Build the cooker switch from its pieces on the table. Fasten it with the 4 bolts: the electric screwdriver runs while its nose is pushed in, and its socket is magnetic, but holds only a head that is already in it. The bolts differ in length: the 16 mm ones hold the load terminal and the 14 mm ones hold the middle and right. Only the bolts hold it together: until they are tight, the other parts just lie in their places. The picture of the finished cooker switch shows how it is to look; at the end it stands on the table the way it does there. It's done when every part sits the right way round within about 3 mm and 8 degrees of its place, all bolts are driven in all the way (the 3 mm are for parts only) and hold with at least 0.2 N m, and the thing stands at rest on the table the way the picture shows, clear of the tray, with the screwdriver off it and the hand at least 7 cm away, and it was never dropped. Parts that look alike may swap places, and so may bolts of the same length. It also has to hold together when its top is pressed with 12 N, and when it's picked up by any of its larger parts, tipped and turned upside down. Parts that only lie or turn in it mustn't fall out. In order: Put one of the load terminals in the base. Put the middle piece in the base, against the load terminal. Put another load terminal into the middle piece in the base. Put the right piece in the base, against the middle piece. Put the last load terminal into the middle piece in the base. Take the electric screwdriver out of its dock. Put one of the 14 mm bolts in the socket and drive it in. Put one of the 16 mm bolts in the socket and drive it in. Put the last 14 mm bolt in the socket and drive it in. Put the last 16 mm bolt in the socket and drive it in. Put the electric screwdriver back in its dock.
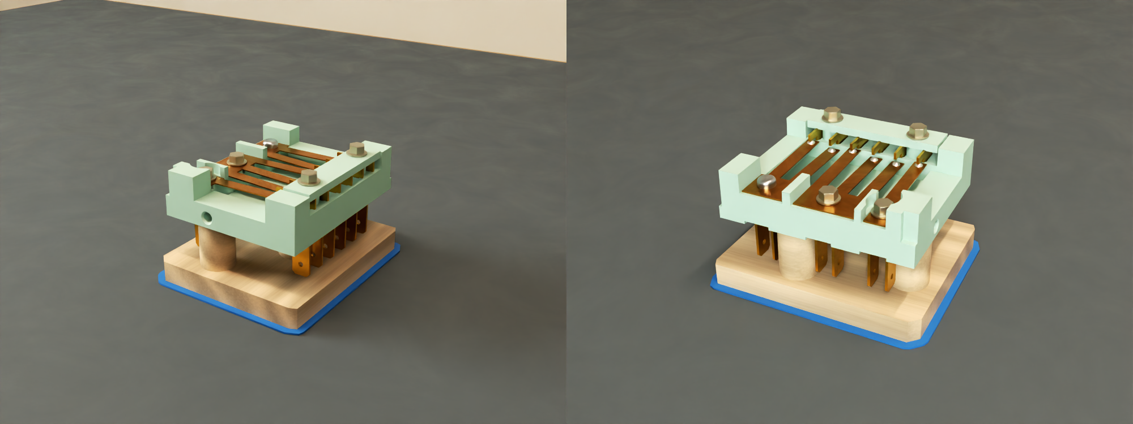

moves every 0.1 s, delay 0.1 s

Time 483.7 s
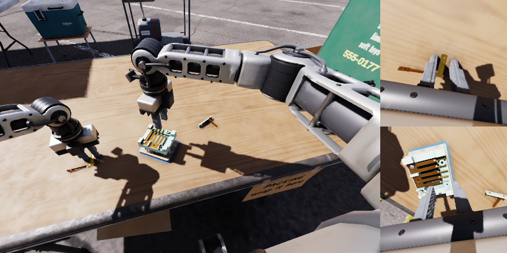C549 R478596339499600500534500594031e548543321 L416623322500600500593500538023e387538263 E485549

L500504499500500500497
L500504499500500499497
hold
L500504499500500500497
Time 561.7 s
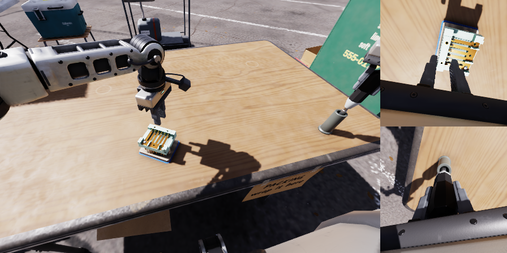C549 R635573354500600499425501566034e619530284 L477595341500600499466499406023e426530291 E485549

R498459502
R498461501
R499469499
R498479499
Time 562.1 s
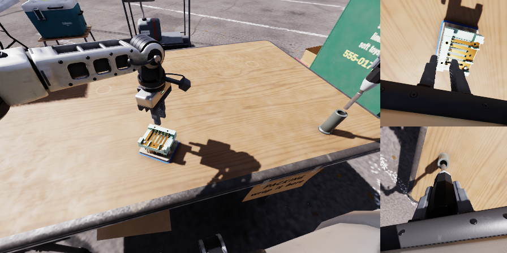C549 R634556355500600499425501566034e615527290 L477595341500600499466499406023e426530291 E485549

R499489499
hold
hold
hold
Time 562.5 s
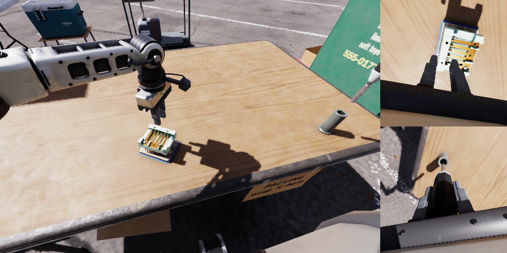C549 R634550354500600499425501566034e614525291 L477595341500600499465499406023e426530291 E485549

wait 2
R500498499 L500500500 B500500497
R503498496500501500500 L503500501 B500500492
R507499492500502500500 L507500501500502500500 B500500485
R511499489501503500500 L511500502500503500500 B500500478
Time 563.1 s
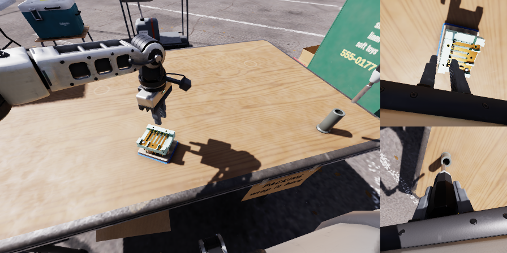C549 R635550353501600499425501567034e614525291 L478595341500600499465499406023e426530290 E485549

R513499487501503500500 L512500502500503500500 B500500472
R514499485500503501500 L512500502500503500500 B500500465
R513499485499503501500 L512500502500503500500 B500500459
R512498485500503500500 L513499502500503500500 B500500453
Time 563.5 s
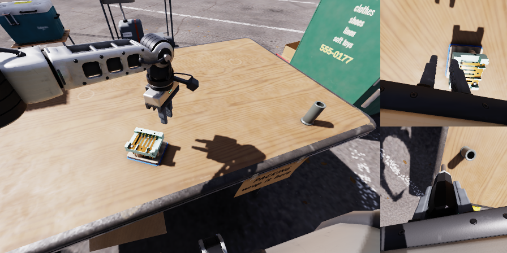C549 R640550348500600499428500570034e617525288 L482595342500600499461499408023e430531291 E485549

R512498486 L512499501500503500500 B500500448
R511498487500502500500 L511500501501502500500 B500500442
R510499487500503500500 L511500501501502500500 B500500437
R510499487500503500500 L510500501500503500500 B500500433
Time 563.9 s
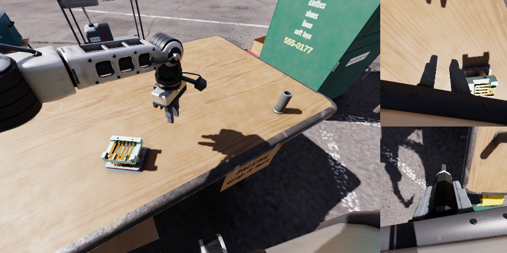C549 R645550342500600499431500572034e619525284 L488595343500600499457499410023e434531291 E485549

R509499488500502500500 L509500501 B500500429
R508499490500502500500 L508500501500502500500 B500500425
R507498491500502500500 L508500501 B500500422
R506498491500502500500 L507499500501502500500 B500500420
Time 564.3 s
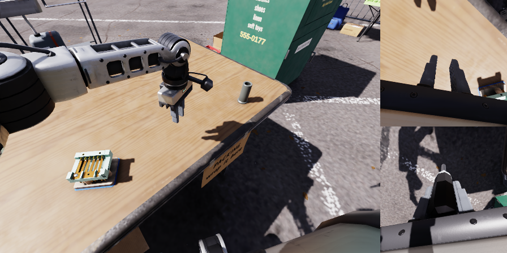C549 R649550337500600499434500575034e620526281 L491595343499600499454499411023e438531291 E485549

R505498492 L505499500 B500500418
R504499494500501500500 L504500500 B500500416
R503499495 L504500501500501499500 B500500415
R502499496500501500500 L503500500 B500500415
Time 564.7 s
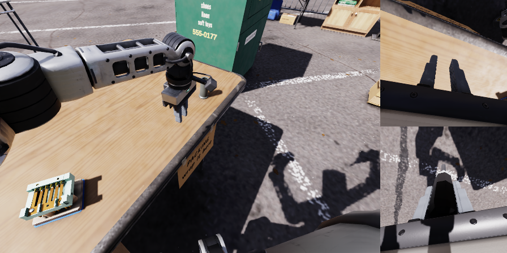C549 R651550334500600499435500576034e621526279 L494595343499600499453499412023e440531291 E485549

R501498498 B500500415
B500500415
B500500417
R498498501 L498500500 B500500419
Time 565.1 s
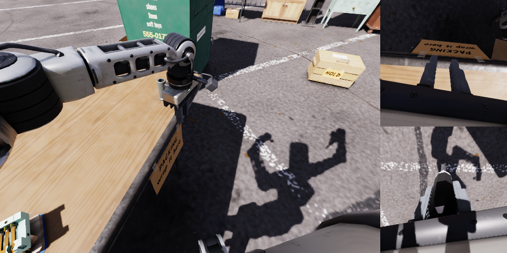C549 R652550334500600499436500576034e621526278 L494595343500600499452499412023e441532291 E485549

R496498503500499500500 L497500500500499500500 B500500421
R495498505 L496500500 B500500423
R495499506500499500500 L495500499500499500500 B500500427
R494499507500499500500 L493499499500499500500 B500500431
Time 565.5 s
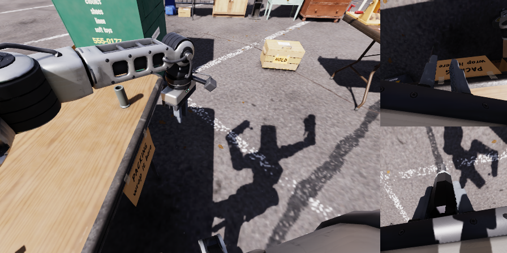C549 R651550335500600499435500576034e621526279 L493595343500600499453499412023e440532292 E485549

R493499508500498500500e498497504 L492499500500498500500 B500500436
R492498509500498499500 L492500500500498500500 B500500440
R491498510500498500500 L491501499500498500500 B500500445
R490499511500498500500 L490501498500498500500 B500500451
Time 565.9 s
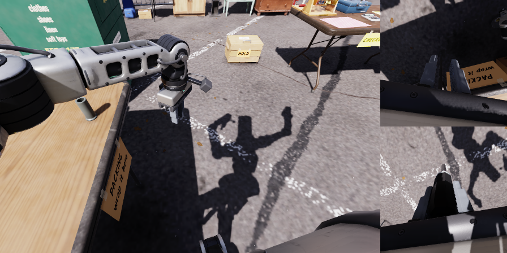C549 R648551339500600500433501574034e621526280 L490596343500600499455499411023e438532292 E485549

R489499512500497500500 L489499498500497500500 B500500457
R489498512500497500500 L489499498500497500500 B500500462
R488498513500497500500 L488500499500498500500 B500500469
R488498513500497500500 L488500498500498500500 B500500476
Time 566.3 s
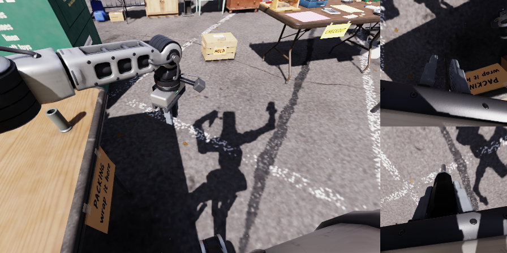C549 R643551344500600500430500571034e619526283 L486596342500600499459499409023e434532292 E485549

R487499514500497500500 L487500498500497500500 B500500482
R486499514500497500500 L487500498500497500500 B500500488
R486498514500497499500 L487500498500497500500 B499500495
R486498514500497499500 L488500497500497499500 B491500499
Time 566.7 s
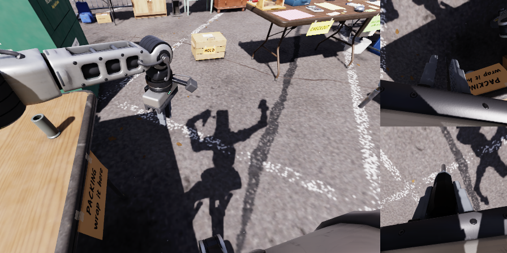C549 R638551350500600499427500568034e617526287 L480596342499600499462499407023e430531292 E485549

R489498510500498500500 L490500497500497499500 B476500500
R494498504 L495499497 B460500500
L499498497 B450500499
B449500499
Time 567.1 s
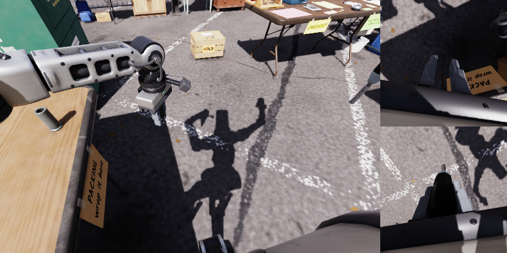C549 R634551354500600499425501566034e614525293 L477596341500600499465499406023e425531293 E485549

B456500499
R499499501 B469500500
R498499502 L499500501 B486500500
R497500503 L498501501 B498500503
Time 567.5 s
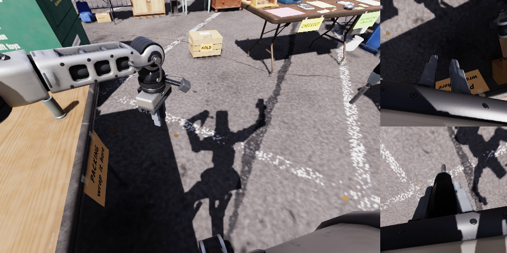C549 R634551354500600500425500566034e614526292 L477596341500600499465499406023e426531292 E485549

R495500506500499500500 L495501501500499500500 B502500509
R491499509500497500500 L491501498500498500500 B502500518
R486497512500497500500 L488499496500497500500 B500500525
R483498515500497500500 L486500497500497500500 B500500532
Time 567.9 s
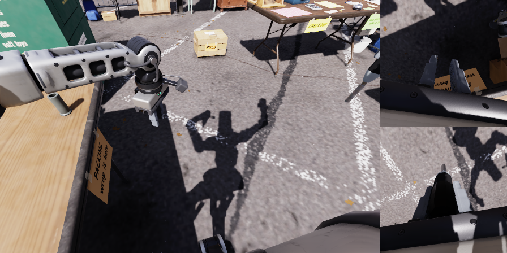C549 R631551357500600500423500564034e614525291 L474596340500600499467499405023e425531291 E485549

R483499514500497499500 L486500496500497500500 B499500539
R484498513500497499500 L486500496500496500500 B499500547
R483498513500497500500 L487500496500496500500 B499500553
R484498513500497500500 L487500496500497500500 B500500558
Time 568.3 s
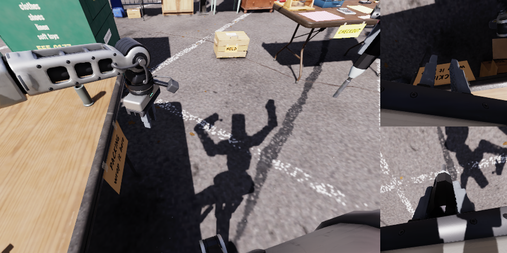C549 R624551363500600499421501561034e611525295 L468596339500600499473499404023e420531290 E485549

R486499512500497500500 L489500496500498500500 B500500563
R487498510501497500500 L489500496500498500500 B500500568
R487498509501497500500 L490500496500497500500 B500500573
R488498508 L491499497 B500500576
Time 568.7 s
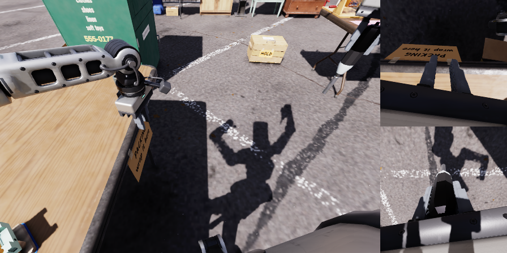C549 R618551368500600500418500557034e607524299 L463596337500600500476500403023e416530289 E485549

R490498507500498500500 L492500498500498500500 B500500579
R492498506 L493500498 B500500582
R493498505500499500500 L495500497500499500500 B500500583
R494499503500499499500 L496500498 B500500584
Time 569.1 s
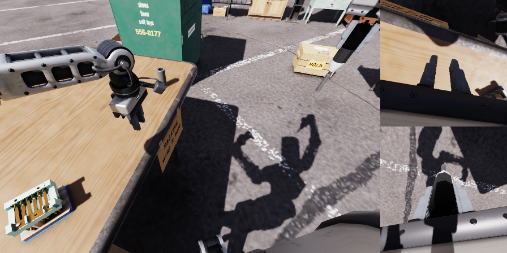C549 R614551371500600500417500555034e604523301 L460596336500600500479500402023e413530287 E485549

R497499501 L497500499499499500500 B500500584
R498499501500499500500 L498499499 B500500584
R500498500 L500500499 B500500583
R501498499 L501500500 B500500581
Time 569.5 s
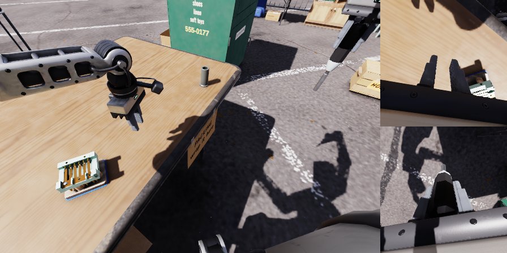C549 R613551372500600499416501554034e603523302 L459596336500600499480499402023e412530287 E485549

R503498497500501500500 L503500501 B500500578
R505499495 L504499501501501500500 B500500575
R507499494501502500500 L506500501500502500500 B500500571
R508498493 L506500502500502500500 B500500566
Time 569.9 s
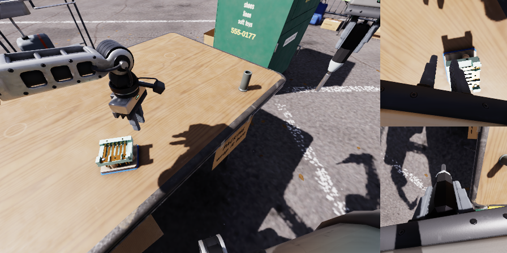C549 R615551371500600499416501555034e604523302 L461596336501600499479499402023e413530287 E485549

R510498492500502500500 L508500503500502501500 B500500561
R511499491500502500500 L509499503500502500500 B500500556
R512499491500502500500 L509499503500502500500 B500500550
R513498490500502500500 L510500503500503500500 B500500544
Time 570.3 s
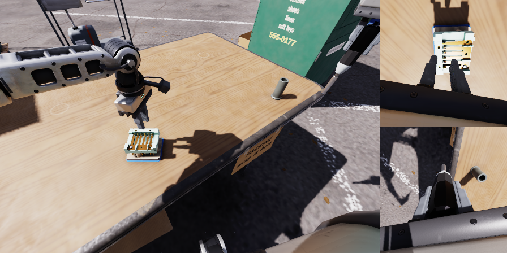C549 R619551367501600500418501558034e606524300 L464596337500600499476499403023e415530288 E485549

R514498488500503501500 L511500503500503500500 B500500537
R515499487500503501500 L512500503500503500500 B500500530
R516499486500503500500 L513500504500503500500 B500500522
R516499485500504500500 L514500504500503500500 B500500515
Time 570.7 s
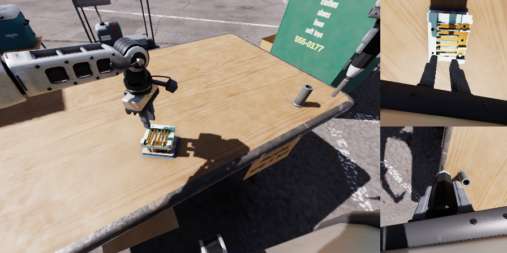C549 R625551363500600499421500561034e609524297 L469596339500600499472499404023e419531289 E485549

R517499484500504500500 L514500503500503500500
R516499485500503500500 L514500503501504500500
R513498487500503500500 L512500503501503500500
R508498492 L508500502
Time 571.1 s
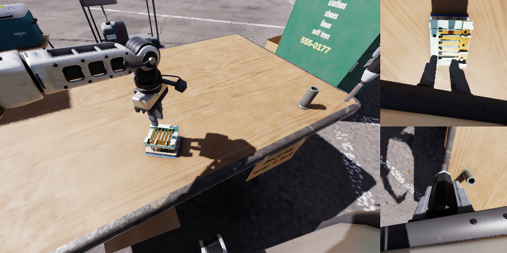C549 R632551356500600500424500565034e613525293 L475596340500600499467499406023e424531290 E485549

R503499496 L503500501500501500500
hold
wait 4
R500498499
R500499500
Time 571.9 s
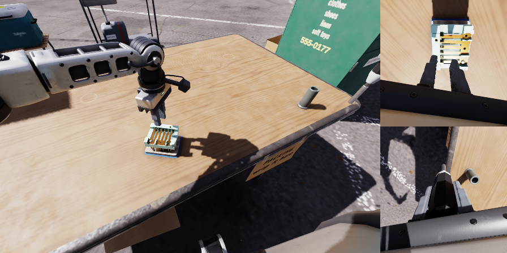C549 R634551355500600499425500566034e614525291 L477596341500600499466499406023e426531291 E485549

R500499500
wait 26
E502500
E516500
E539500
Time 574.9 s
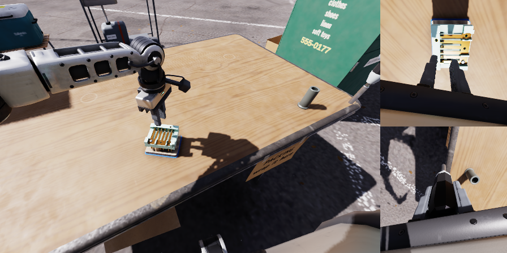C549 R634551354500600499425500566034e615525290 L477596341500600499465499406023e426531291 E485549

E558500
E558500
hold
hold
